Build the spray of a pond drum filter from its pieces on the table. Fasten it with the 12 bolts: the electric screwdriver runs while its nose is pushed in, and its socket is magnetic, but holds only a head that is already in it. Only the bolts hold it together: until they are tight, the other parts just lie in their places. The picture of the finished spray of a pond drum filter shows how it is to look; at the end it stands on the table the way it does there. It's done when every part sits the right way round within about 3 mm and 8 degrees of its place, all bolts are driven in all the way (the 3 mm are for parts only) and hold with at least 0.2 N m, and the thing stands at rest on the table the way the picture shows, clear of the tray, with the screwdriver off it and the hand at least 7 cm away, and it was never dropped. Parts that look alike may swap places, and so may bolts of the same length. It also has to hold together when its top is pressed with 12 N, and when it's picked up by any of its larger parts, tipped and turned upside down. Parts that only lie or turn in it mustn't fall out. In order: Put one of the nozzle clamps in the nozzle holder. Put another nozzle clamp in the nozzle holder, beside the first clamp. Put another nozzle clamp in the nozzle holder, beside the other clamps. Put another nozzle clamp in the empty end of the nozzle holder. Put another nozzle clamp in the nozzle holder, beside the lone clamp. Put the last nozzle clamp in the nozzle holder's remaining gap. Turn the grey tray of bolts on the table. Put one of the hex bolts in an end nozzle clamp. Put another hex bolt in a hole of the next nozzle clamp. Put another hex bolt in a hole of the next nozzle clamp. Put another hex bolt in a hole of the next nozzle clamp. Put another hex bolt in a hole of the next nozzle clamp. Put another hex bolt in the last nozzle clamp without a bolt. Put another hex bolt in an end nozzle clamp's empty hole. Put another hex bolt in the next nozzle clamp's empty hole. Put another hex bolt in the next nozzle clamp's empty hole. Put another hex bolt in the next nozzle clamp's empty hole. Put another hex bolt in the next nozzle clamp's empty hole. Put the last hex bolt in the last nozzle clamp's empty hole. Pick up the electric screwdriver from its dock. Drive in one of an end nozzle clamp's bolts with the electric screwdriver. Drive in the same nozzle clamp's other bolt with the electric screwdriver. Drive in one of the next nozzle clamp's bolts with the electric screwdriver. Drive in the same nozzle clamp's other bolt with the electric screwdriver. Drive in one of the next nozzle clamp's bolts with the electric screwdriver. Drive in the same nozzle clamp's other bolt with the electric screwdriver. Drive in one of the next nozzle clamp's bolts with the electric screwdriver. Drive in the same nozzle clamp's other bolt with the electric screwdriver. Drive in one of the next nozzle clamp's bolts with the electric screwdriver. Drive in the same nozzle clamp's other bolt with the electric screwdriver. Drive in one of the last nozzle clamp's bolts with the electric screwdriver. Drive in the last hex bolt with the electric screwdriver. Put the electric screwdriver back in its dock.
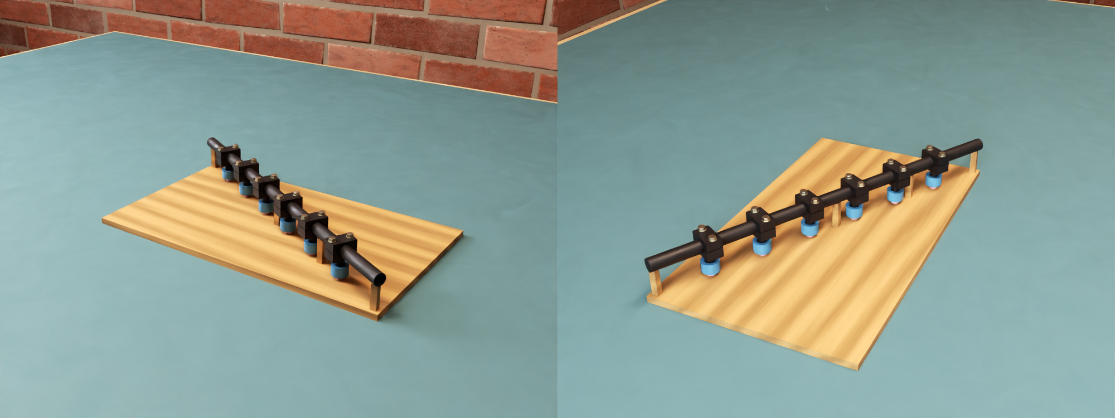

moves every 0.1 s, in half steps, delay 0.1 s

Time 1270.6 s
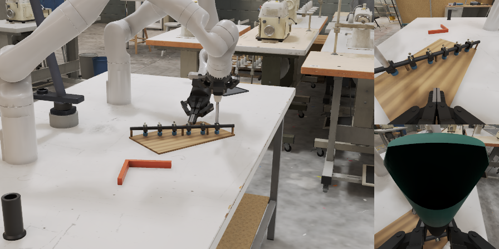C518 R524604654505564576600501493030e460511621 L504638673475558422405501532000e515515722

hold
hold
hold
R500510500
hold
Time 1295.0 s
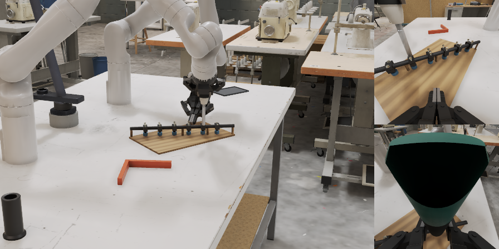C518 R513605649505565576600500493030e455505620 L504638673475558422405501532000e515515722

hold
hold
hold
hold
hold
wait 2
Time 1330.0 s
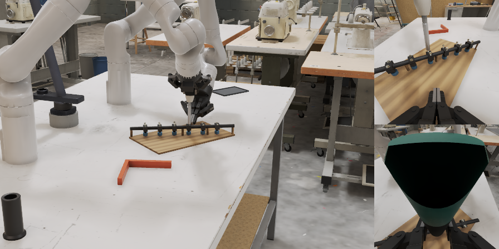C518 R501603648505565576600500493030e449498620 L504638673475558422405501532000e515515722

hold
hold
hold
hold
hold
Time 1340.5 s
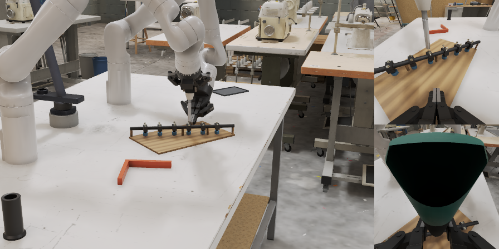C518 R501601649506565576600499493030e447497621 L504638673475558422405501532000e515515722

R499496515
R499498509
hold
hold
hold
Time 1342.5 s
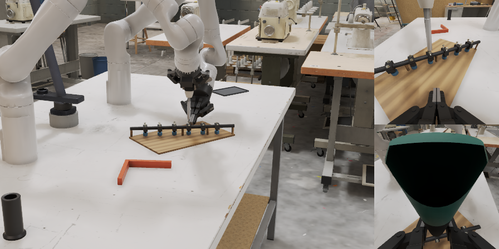C518 R500600652506565576600499493030e446496622 L504638673475558422405501532000e515515722

hold
hold
hold
hold
hold
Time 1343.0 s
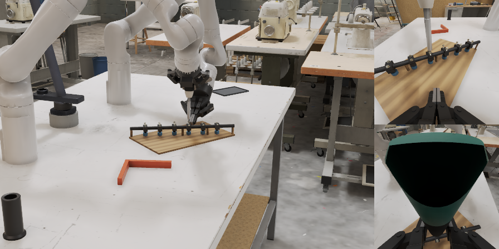C518 R500600652506565576600499493030e446496622 L504638673475558422405501532000e515515722

hold
hold
hold
hold
hold
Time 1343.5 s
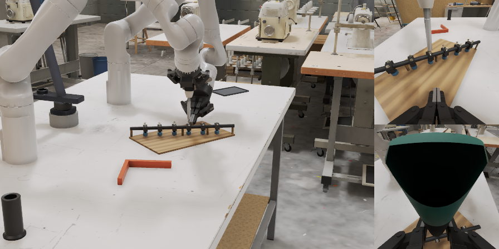C518 R500600652506565576600499493030e446496622 L504638673475558422405501532000e515515722

hold
hold
hold
hold
hold
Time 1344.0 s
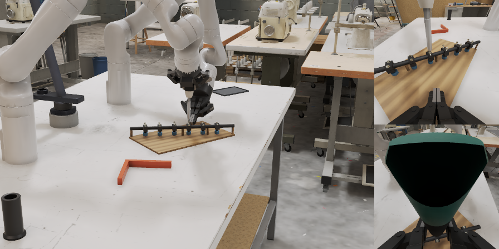C518 R500600652506565576600499493030e446496622 L504638673475558422405501532000e515515722

hold
hold
hold
hold
hold
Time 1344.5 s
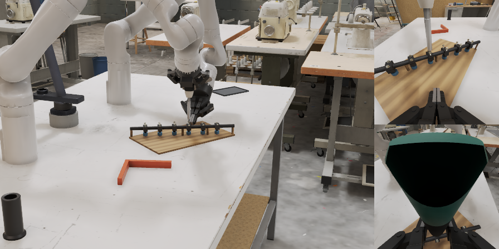C518 R500600652506565576600499493030e446496622 L504638673475558422405501532000e515515722

hold
hold
hold
hold
hold
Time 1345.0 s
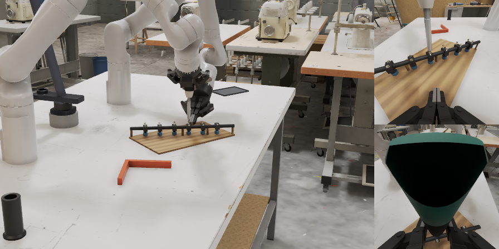C518 R500600652506565576600499493030e446496622 L504638673475558422405501532000e515515722

hold
hold
hold
hold
hold
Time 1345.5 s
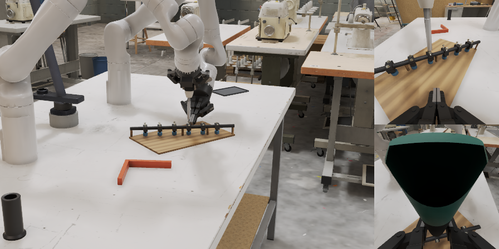C518 R500600652506565576600499493030e446496622 L504638673475558422405501532000e515515722

hold
hold
hold
hold
hold
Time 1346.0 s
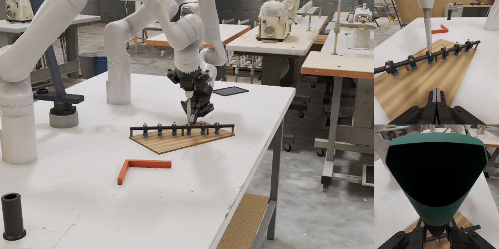C518 R500600652506565576600499493030e446496622 L504638673475558422405501532000e515515722

hold
hold
hold
hold
hold
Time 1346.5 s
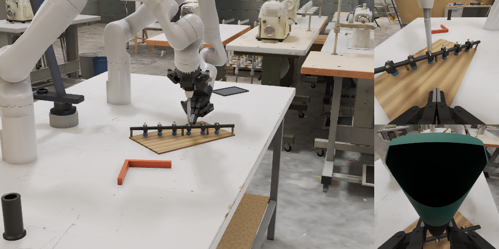C518 R500600652506565576600499493030e446496622 L504638673475558422405501532000e515515722

hold
hold
hold
hold
hold
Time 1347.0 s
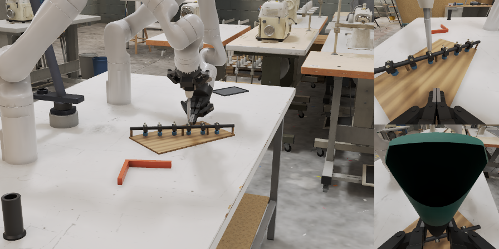C518 R500600652506565576600499493030e446496622 L504638673475558422405501532000e515515722

R499500498
R499502498
R499506498
R501508497
R501506497
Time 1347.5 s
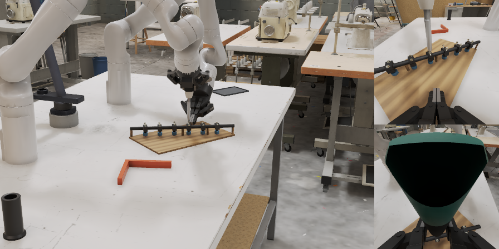C518 R500601652506565576600499493030e446497622 L504638673475558422405501532000e515515722

R501504497
R500502500
R500504500
R497504499
hold
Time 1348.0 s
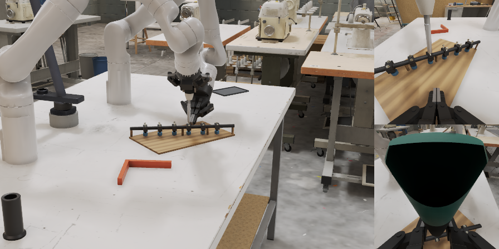C518 R501602651506565576600499493030e447498622 L504638673475558422405501532000e515515722

R499500498
hold
R499500498
hold
hold
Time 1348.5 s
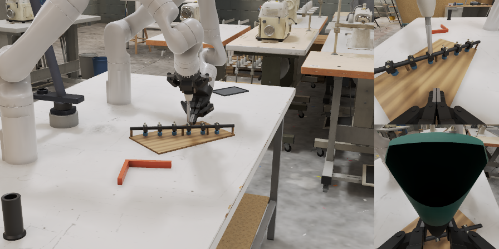C518 R500603651506565576600499493030e447498622 L504638673475558422405501532000e515515722

hold
hold
hold
hold
hold
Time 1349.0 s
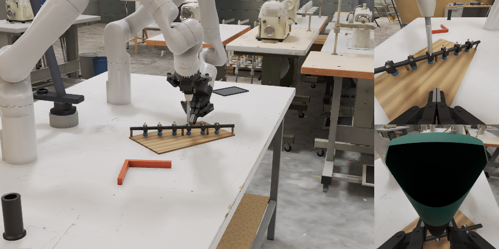C518 R500603651506564576600499493030e447498622 L504638673475558422405501532000e515515722

hold
hold
hold
hold
hold
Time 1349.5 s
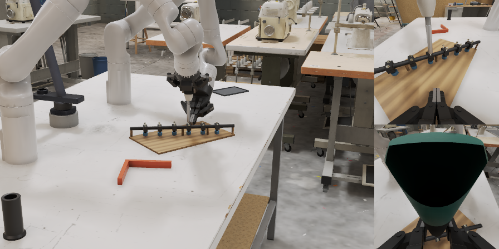C518 R500603651506564576600499493030e447498622 L504638673475558422405501532000e515515722

hold
hold
hold
hold
hold
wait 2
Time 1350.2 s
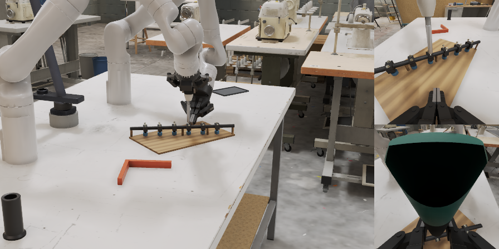C518 R500603651506564576600499493030e447498622 L504638673475558422405501532000e515515722

hold
hold
hold
hold
hold
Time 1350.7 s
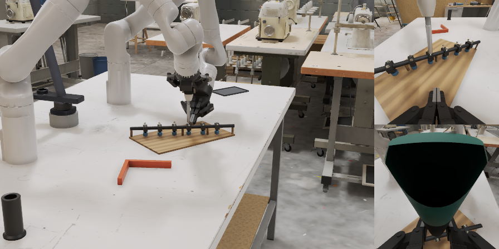C518 R500603651506564576600499493030e447498622 L504638673475558422405501532000e515515722

hold
hold
hold
hold
hold
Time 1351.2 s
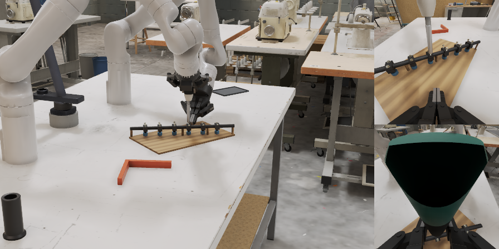C518 R500603651506564576600499493030e447498622 L504638673475558422405501532000e515515722

hold
hold
hold
hold
hold
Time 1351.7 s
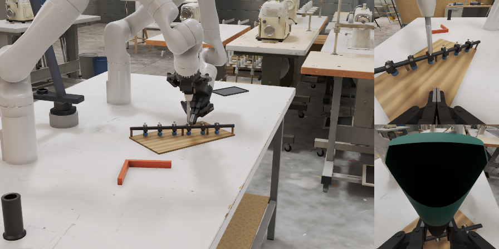C518 R500603651506564576600499493030e447498622 L504638673475558422405501532000e515515722

hold
R500502500
hold
R500506500
R499508498
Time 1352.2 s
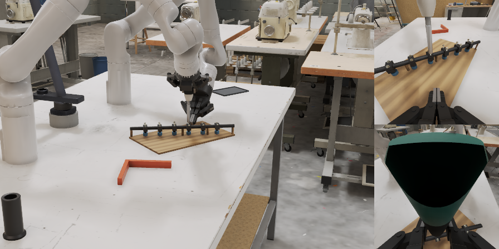C518 R500603651506564576600499493030e447498622 L504638673475558422405501532000e515515722

R499508498
R499508498
R500510500
hold
hold
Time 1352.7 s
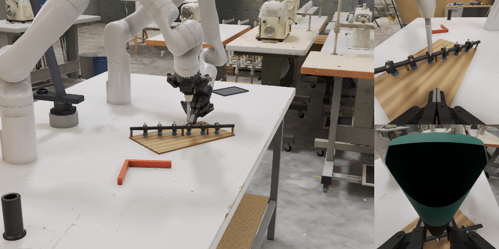C518 R500604651506564576600499493030e448498622 L504638673475558422405501532000e515515722

hold
R500508500
hold
hold
hold
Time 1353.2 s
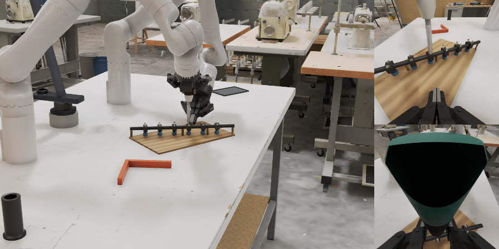C518 R500604652506565576600500493030e448498622 L504638673475558422405501532000e515515722

hold
R497508499
R497508499
hold
hold
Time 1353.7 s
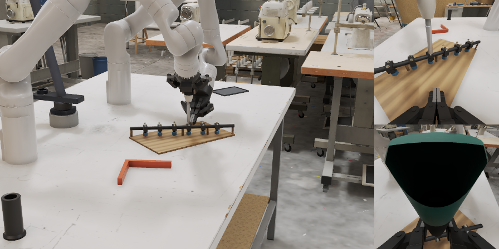C518 R500604651506564577600499493030e448498622 L504638673475558422405501532000e515515722

hold
hold
R500510500
hold
hold
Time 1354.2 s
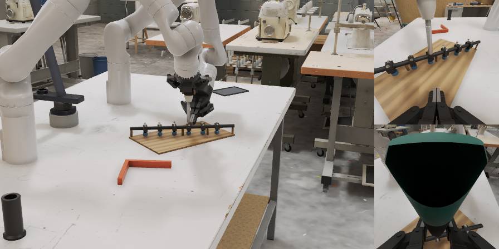C518 R500604651506564576600499493030e448498622 L504638673475558422405501532000e515515722

R499508498
hold
hold
hold
hold
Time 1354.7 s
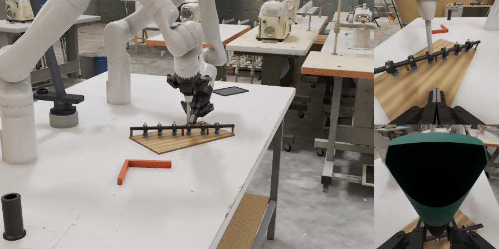C518 R500604651506564576600499493030e448498622 L504638673475558422405501532000e515515722

R499510498
hold
R500510500
hold
hold
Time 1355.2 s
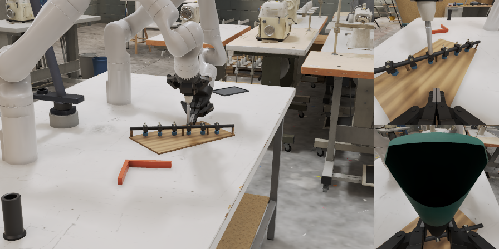C518 R500604651505564577600500493030e449499621 L504638673475558422405501532000e515515722

hold
hold
hold
hold
hold
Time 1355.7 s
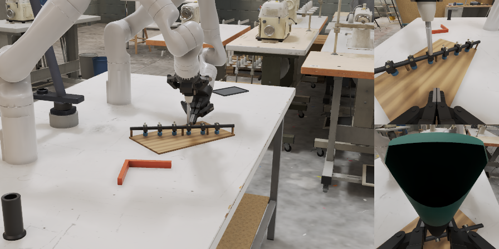C518 R500604652506564576600499493030e448499622 L504638673475558422405501532000e515515722

hold
hold
hold
hold
R500508500
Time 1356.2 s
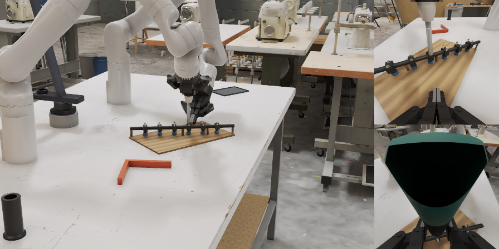C518 R500604651506564576600499493030e448499622 L504638673475558422405501532000e515515722

hold
R499508498
hold
hold
hold
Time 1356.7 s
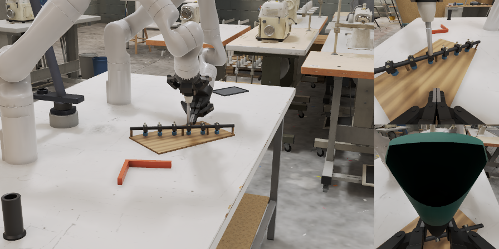C518 R500605652506564576600499493030e449499622 L504638673475558422405501532000e515515722

R500508500
hold
R498508501
hold
hold
